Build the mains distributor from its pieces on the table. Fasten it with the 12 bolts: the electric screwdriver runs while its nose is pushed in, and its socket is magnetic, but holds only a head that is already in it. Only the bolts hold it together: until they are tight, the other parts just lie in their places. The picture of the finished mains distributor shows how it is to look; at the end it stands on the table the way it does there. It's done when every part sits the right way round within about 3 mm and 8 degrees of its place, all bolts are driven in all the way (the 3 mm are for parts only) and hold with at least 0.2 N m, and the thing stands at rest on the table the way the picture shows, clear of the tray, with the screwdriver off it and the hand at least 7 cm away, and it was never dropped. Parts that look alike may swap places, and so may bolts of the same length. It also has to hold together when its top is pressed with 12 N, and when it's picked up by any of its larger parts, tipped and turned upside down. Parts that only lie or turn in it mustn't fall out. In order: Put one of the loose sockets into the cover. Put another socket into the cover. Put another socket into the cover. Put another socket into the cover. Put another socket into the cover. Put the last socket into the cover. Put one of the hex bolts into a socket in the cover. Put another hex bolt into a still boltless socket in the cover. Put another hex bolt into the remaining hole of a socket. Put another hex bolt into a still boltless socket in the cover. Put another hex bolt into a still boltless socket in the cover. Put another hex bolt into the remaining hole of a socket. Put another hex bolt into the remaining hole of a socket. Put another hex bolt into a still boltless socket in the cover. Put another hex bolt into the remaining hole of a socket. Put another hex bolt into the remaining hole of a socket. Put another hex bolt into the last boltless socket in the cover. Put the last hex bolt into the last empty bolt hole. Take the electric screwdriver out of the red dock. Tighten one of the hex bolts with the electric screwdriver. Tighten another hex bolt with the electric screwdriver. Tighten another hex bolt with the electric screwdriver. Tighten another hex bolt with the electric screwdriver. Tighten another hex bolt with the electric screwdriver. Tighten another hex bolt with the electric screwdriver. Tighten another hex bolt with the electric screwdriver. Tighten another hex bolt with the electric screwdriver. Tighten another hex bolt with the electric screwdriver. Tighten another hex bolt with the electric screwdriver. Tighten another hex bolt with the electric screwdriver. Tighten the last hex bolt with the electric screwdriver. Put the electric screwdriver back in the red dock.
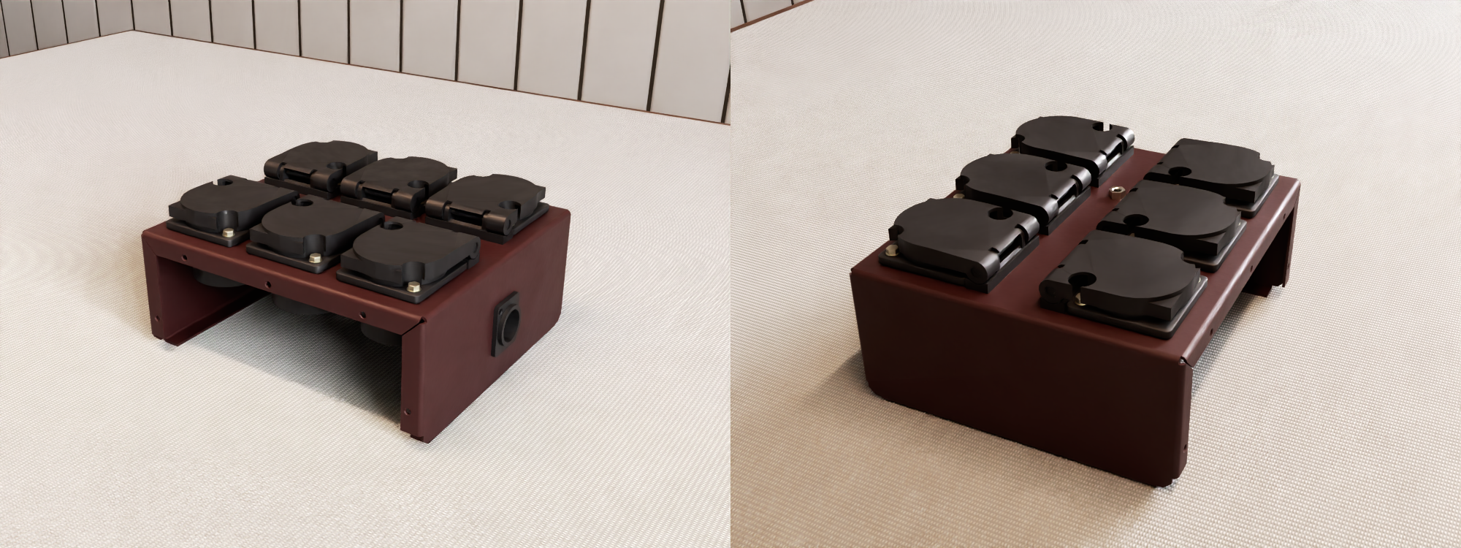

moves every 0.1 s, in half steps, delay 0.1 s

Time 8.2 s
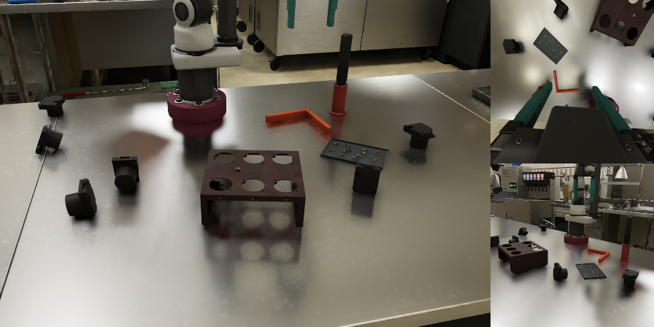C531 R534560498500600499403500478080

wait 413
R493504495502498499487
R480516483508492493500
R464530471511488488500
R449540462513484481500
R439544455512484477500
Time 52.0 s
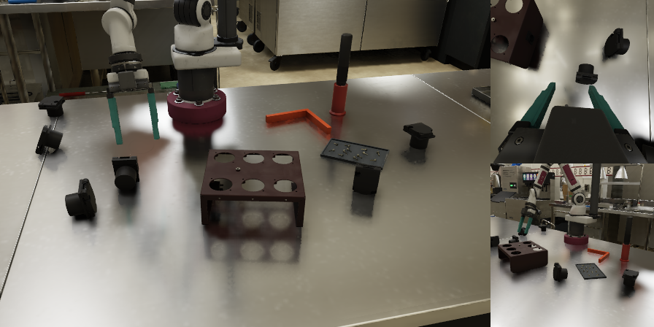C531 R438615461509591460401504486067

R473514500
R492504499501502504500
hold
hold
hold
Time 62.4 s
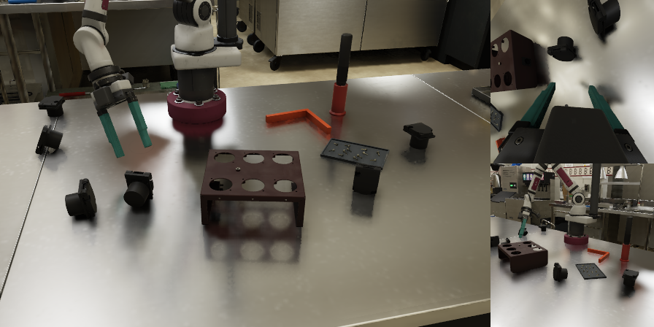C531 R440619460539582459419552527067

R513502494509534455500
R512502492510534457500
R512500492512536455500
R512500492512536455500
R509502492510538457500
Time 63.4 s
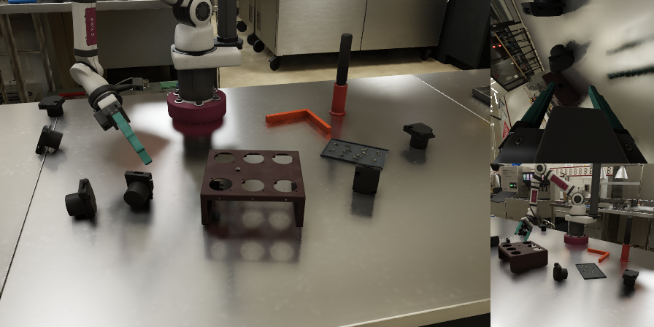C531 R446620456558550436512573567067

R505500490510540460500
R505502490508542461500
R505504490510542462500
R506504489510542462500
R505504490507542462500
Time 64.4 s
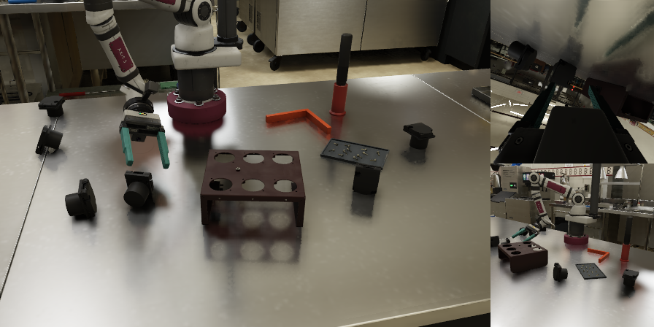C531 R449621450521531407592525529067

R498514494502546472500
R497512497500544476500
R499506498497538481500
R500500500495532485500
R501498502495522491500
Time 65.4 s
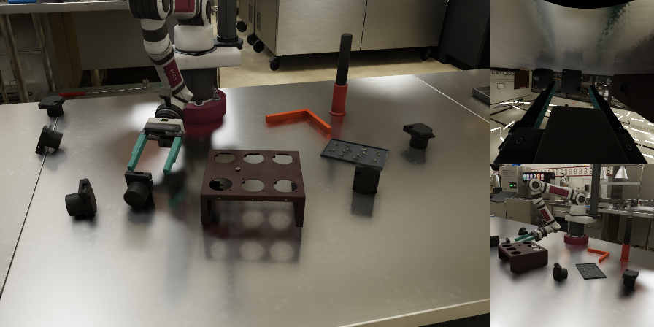C531 R449624449485528405599499485067

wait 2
R499502496
R495504485
R493504477
R494502471503500500500
R494504471503500500492
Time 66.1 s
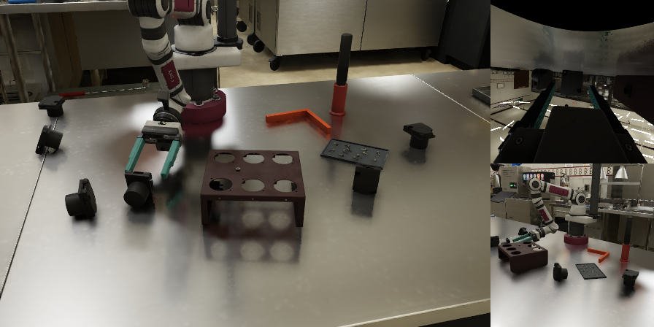C531 R448624445485529405599499485067

R495506470
R495508470
R497506476
R497504484
hold
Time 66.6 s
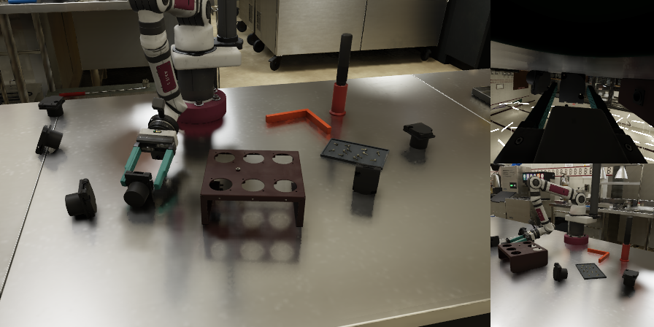C531 R446626438485529406599500485059

R499502498
hold
R500500500500500500460
R500500500500500500460
R500500500500500500460
R500500500500500500460
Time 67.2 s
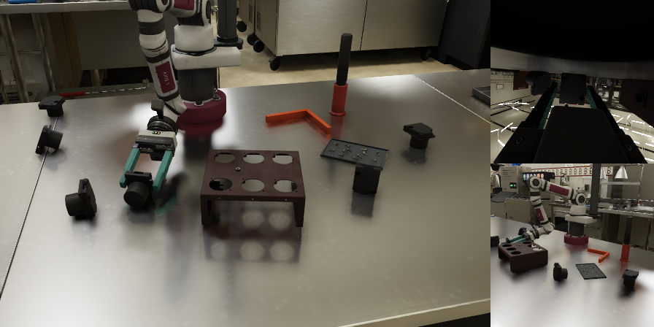C531 R446626438485529406599500485049

R500500500500500500490
R500500500500500500490
R500500500500500500490
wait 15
R502494499500498500500
R503484497501496502500
R507472496501492504500
R513466491501482510500
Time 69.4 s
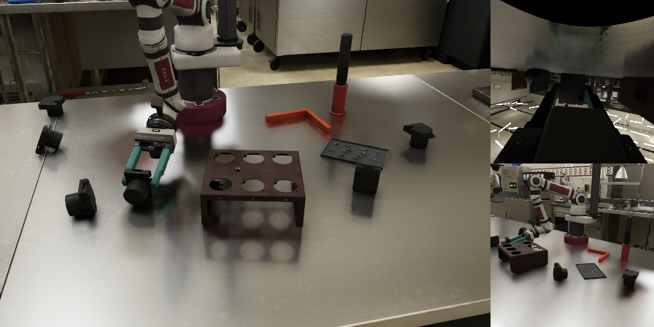C531 R447623437488530405599501488050

R521466484499472517500
R528468481498462523500
R531468481500456527500
R534470484498452531500
R535472485495448531500
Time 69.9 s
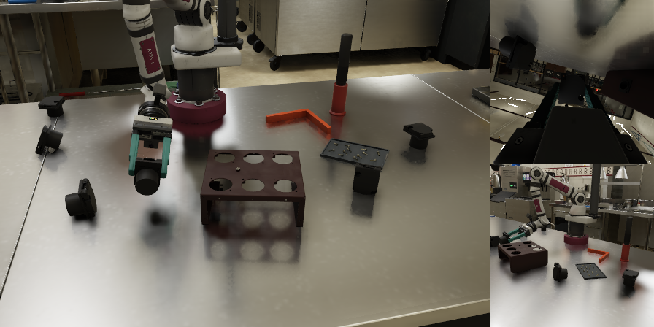C531 R454615433514530406595523521050

R534474487495448531500
R533474490496450532500
R532474491496450532500
R530474492495450534500
R529476494495450534500
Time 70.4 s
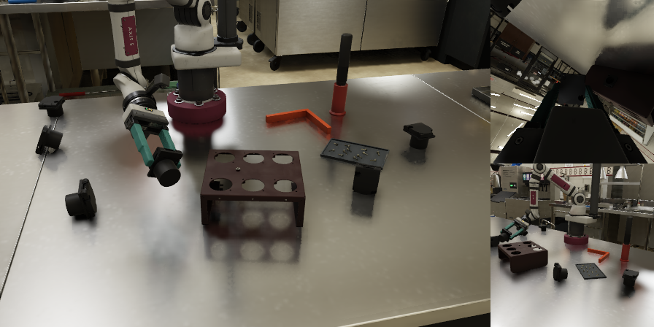C531 R463608430546536419565550558050

R527476495495450534500
R527478495495452534500
R527478498495454534500
R527480498495454534500
R524482497495452534500
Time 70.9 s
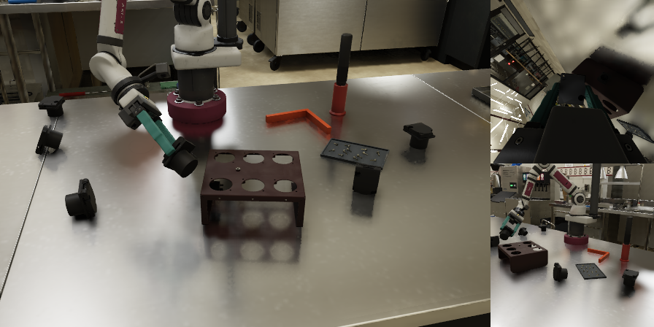C531 R470603430563551442515566574050

R524484497496454535500
R524486497495454536500
R526490499495454536500
R526494499495456536500
R524498497496456538500
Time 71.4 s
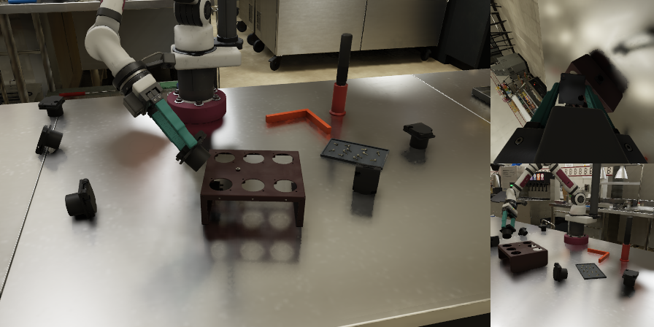C531 R476600429560573469457563564050

R524500497496456538500
R524502497497456537500
R523504496496456538500
R522504494496458538500
R522504494496458538500
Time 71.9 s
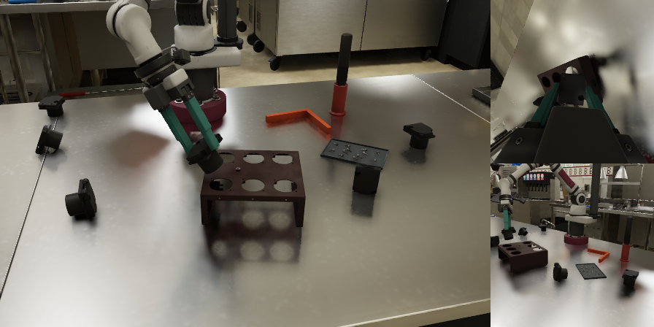C531 R482600428542590486420544540050

R522504494496458541500
R520504493496460538500
R516506494496466532500
R512510495497472527500
R509512495497482518500
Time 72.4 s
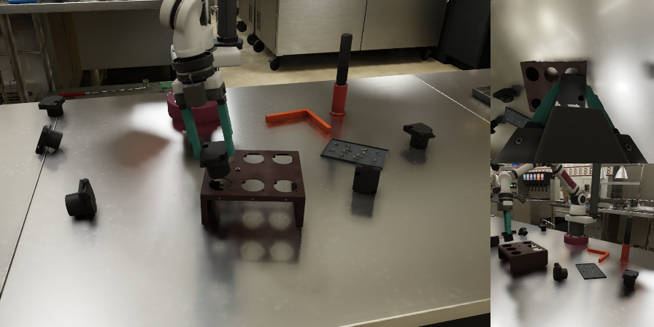C531 R486602426515599493402515508050

R505512496498490510500
R503506497498494504500
hold
R500500500
hold
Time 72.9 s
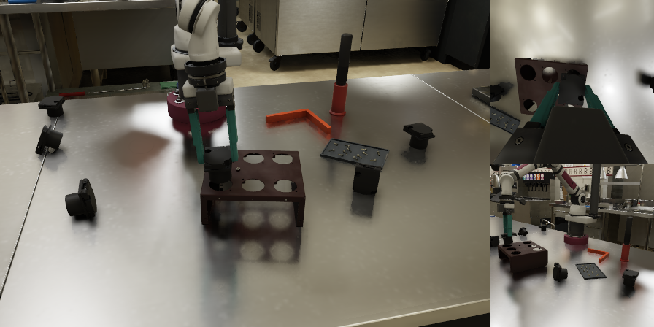C531 R487603425510599493401510503050

hold
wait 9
R502504493502502499500
R504508489
R503510492
R502510496
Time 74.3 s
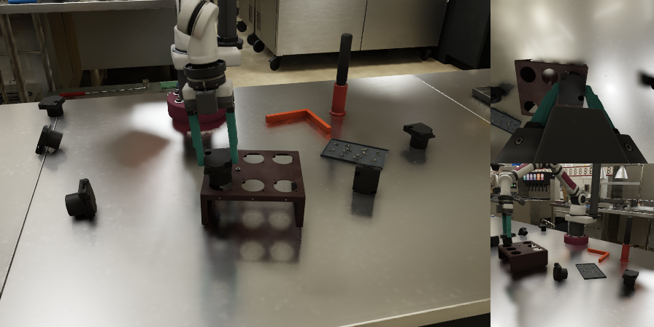C531 R487604424511599493401511504050

R497506497
R496504498
R500504500494500505500
R504508502489500512500
R505510503486500515500
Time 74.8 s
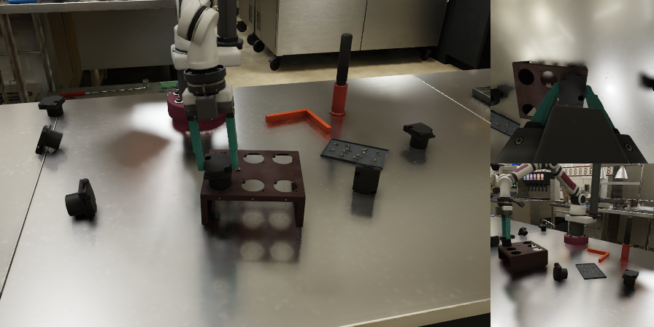C531 R487606423508599490400509504050

R504512505486500515500
R503514503
R501516502497500503500
R500516500
R500514500
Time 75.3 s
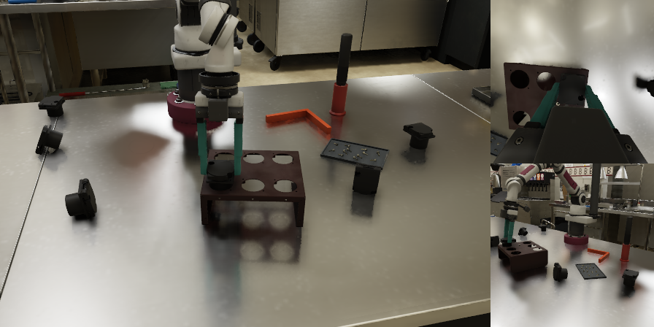C531 R488610424500598482400501503050

R500512500
R500512500
R500510500
R500508500
hold
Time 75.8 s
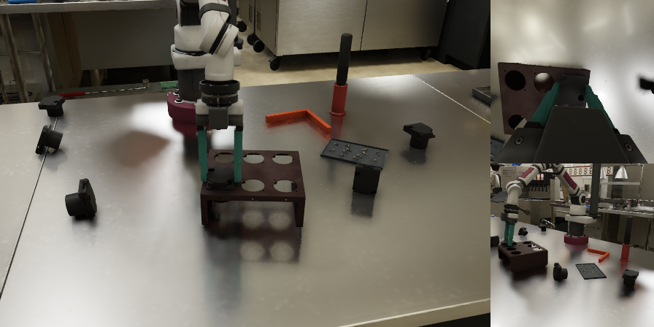C531 R488613424500598482400501503050

hold
hold
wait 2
R500500500500500500515
R500500500500500500508
hold
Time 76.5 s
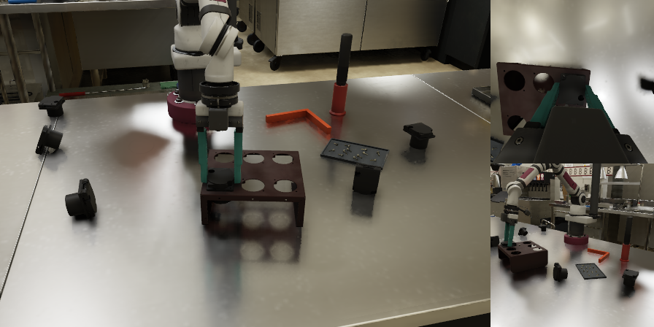C531 R488613424500598482400501503063

hold
hold
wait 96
R500494500
R500480500
R497468500
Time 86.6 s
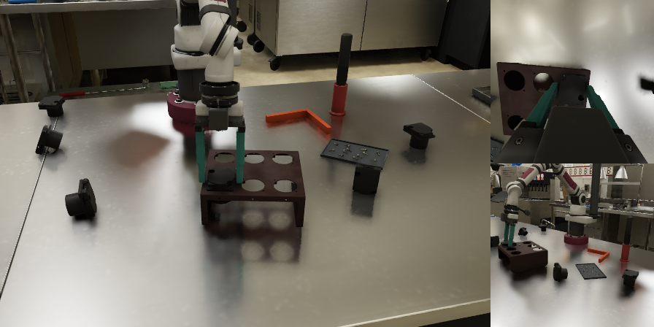C531 R488613424500598482400501503058

R493462501500504503500
R483462502497512505510
R467468502495520510500
R449478502492530515500
R433490500487540519500
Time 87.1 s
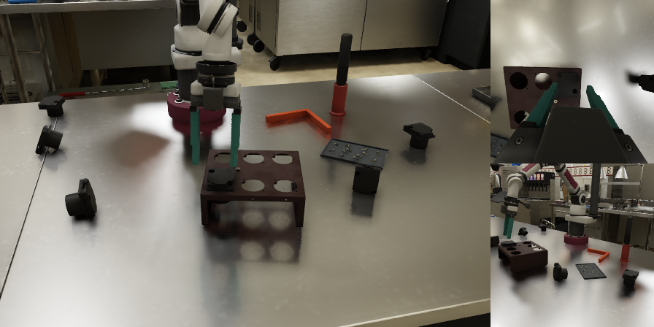C531 R481603424491597479402495518067

R425502499484544522500
R423510500483546523500
R426516503480548523500
R429524506480546523500
R430530508480546523500
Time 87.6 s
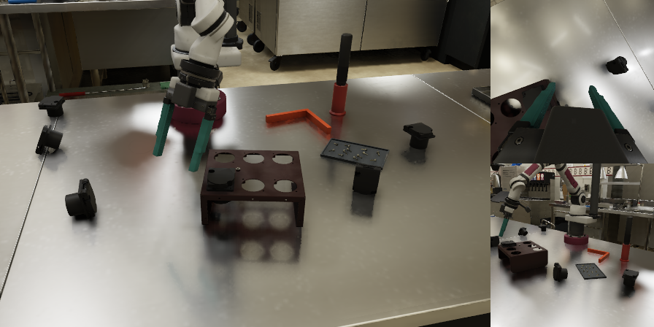C531 R462606425464589473420484557068

R429532506478546524500
R426534506476546524500
R426536509473546524500
R428536512473544524500
R431534512470542523500
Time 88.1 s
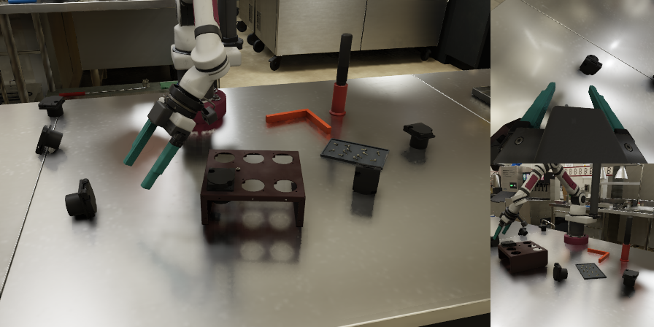C531 R444614427439575476450487586068

R440532513471536522500
R451528514476528518500
R464520510482520513500
R483510504
hold
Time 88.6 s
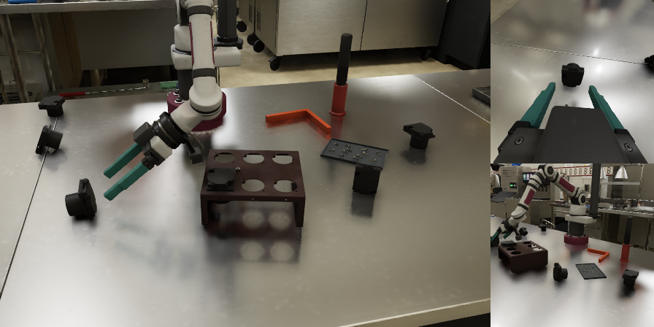C531 R431621430423560480476501597068

hold
hold
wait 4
R496504498500502500500
R482514489
R471522482500502500492
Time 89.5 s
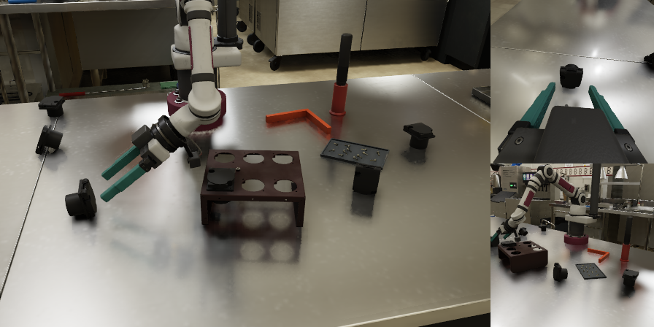C531 R429623428422560481477500597068

R468524485500502500500
R474520491
R480514496
R487508498
R493504498
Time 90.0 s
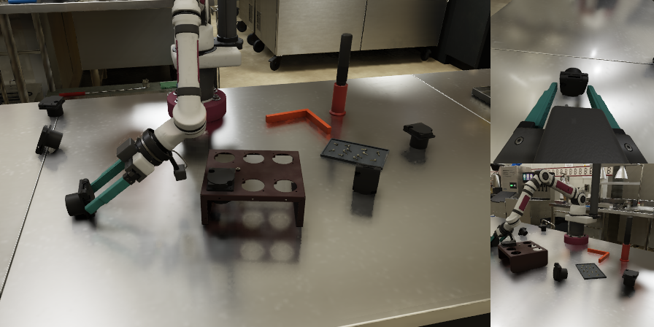C531 R423627426422560482477500597060

R497502500
hold
R500500500500500500460
R502500499500500500460
R500500500500500500460
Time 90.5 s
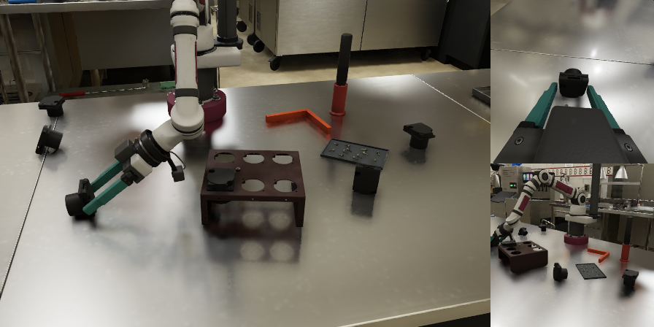C531 R423627426422560482477500597053

R500500500500500500460
R500500500500500500490
R500500500500500500490
R500500500500500500490
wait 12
R501494502
R507482502503498497500
R515468503509494495500
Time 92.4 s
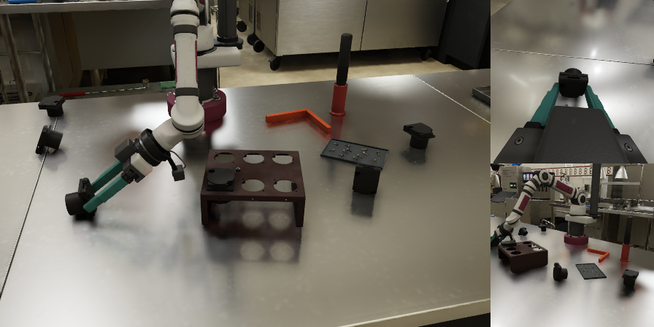C531 R424626427423561482477500597049

R528456508516488491500
R543452513522482486500
R560452517530476479500
R570456519537472476500
R576460521540468473500
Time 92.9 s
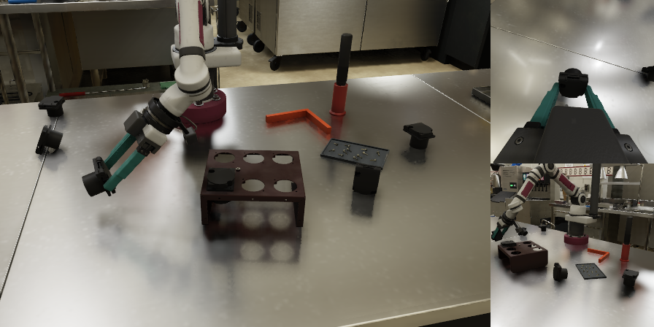C531 R436613430436575483458484589049

R578464523539468472500
R578468525539468472500
R578472525540466473500
R578472525540466473500
R579470527540466470500
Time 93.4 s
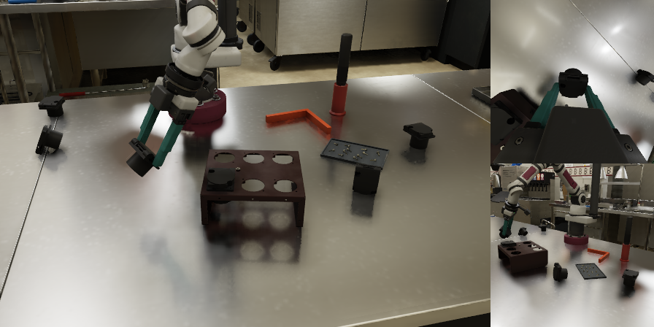C531 R457605436459591497428470563049

R580472528540466470500
R582476530540464470500
R580478531543464470500
R579482532540466470500
R576488532539468472500
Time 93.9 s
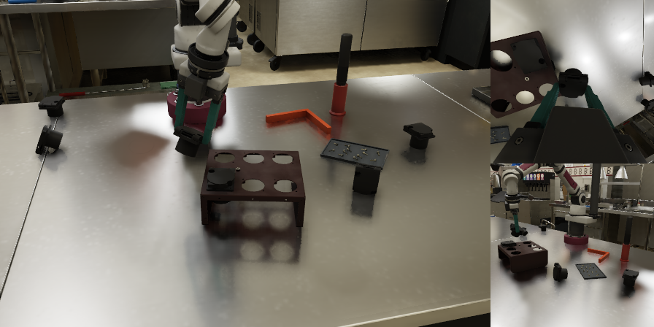C531 R477598444481595523406475525049

R566496530533472474500
R548508525525478481500
R530520516518486487500
R516526510509492492500
R507522505
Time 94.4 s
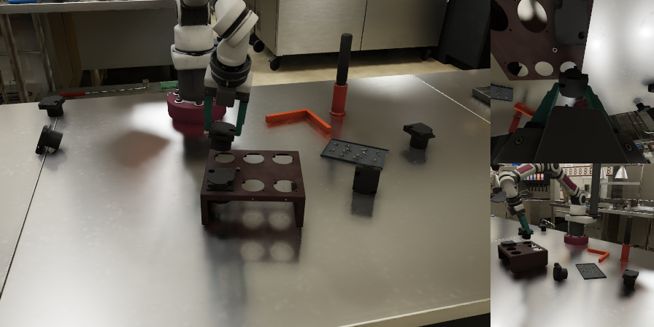C531 R488601450490591539401487504049

R501510502502500499500
hold
hold
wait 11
R502504496499500498500
R503512492
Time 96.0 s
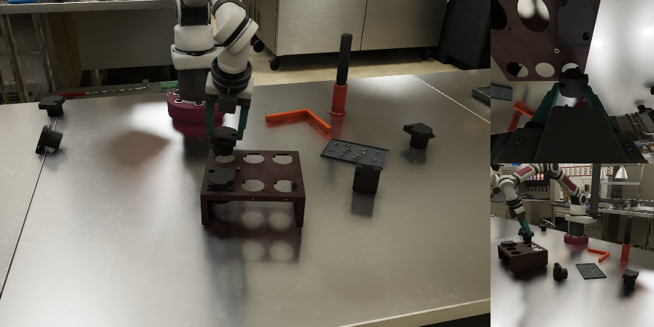C531 R489602450490591540401488504049

R503514492499500498500
R502510496
R501506502
R504504505
R503502503503500495500
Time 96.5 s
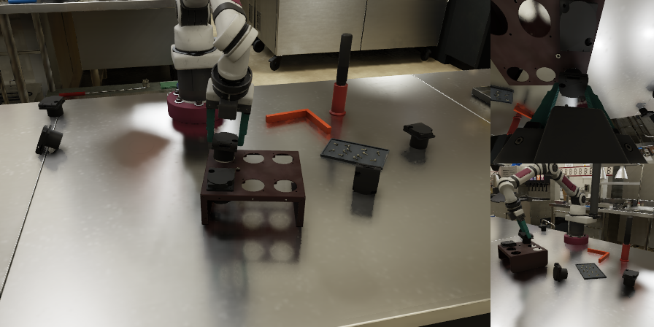C531 R489605449491592539401489504049

R499504498509500489500
R496510495514502485500
R496512495514500485500
R496514498509500489500
R497518500
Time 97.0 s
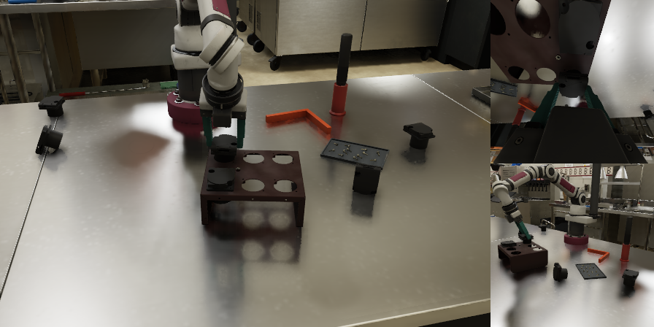C531 R489608448501588548400499504049

R500518500502500499500
R500516500
R500514500
R500512500
R500510500
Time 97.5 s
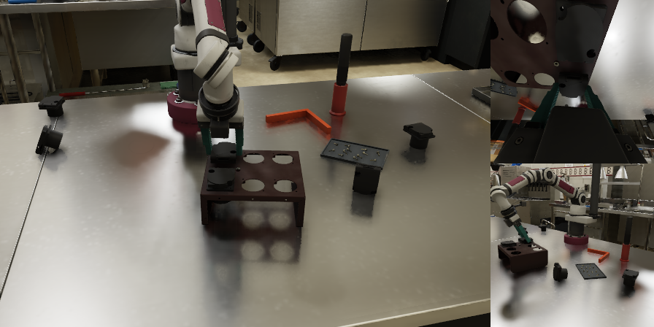C531 R488612448502587549400500504049

R500508500
R500506500
hold
hold
hold
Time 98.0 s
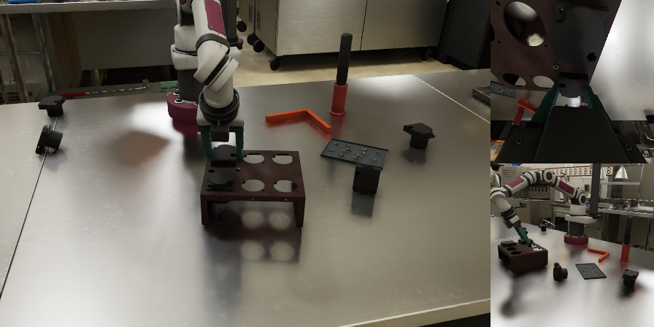C531 R489613448502587549400500504049

hold
hold
R500506500500500500514
R500506500500500500509
hold
R501502502
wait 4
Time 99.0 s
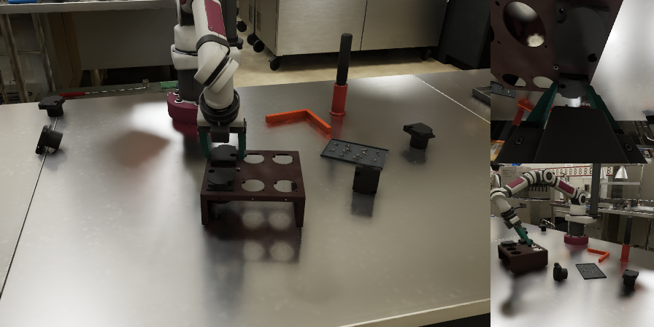C531 R489613448502587549400500504058

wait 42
R500500500
R499490498
R496474495
R491460492499498498500
R482454494497494497509
R463458497495486491500
R442466497493476485500
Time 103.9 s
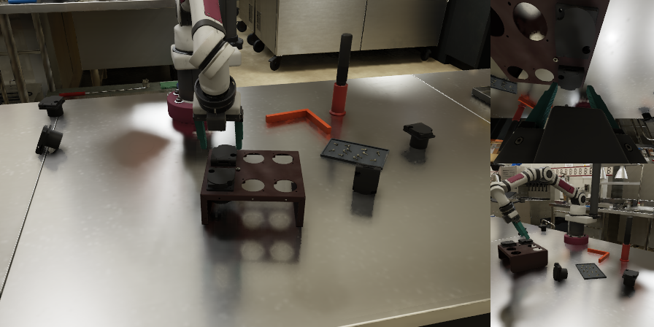C531 R486605447502588547400502501058

R422480504489466481500
R404490514486460478500
R395496520484456479500
R392500522483452480500
R390506526484452482500
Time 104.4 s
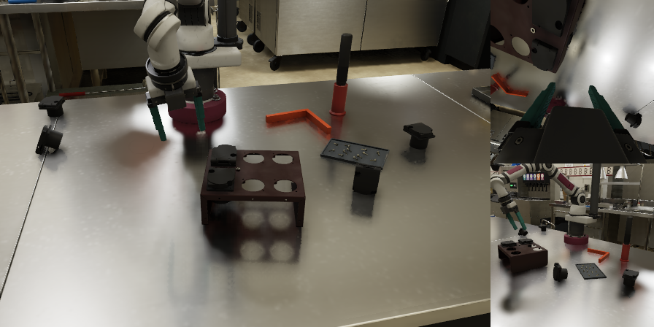C531 R462601450505593537408518466067

R392510531484452485500
R395510535483452486500
R397508537482452489500
R398508538482452492500
R395510541482452494500
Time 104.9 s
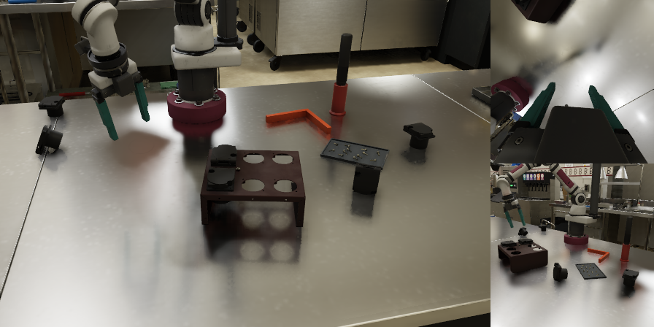C531 R431604460505597523438521424067

R394512542482454497500
R393514545484454500500
R397518547486452502500
R400520550485452505500
R403522553487454509500
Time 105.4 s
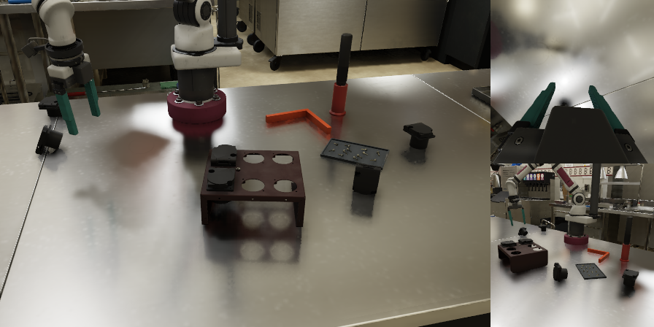C531 R404608472500600509477509403067

R405524556488454510500
R409524557491454511500
R414522556492456512500
R425520551493464514500
R441518545498472513500
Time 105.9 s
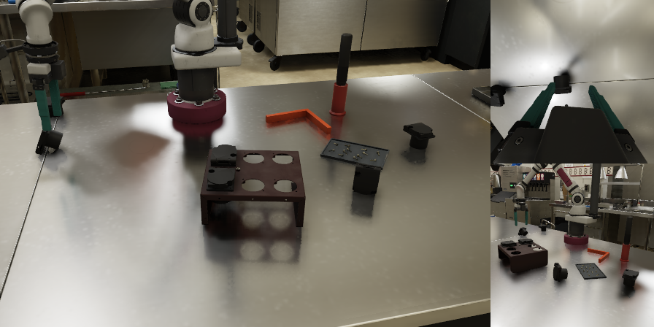C531 R384613485491600498513500401067

R464510529501482510500
hold
hold
R500502500
R500502500500500500500
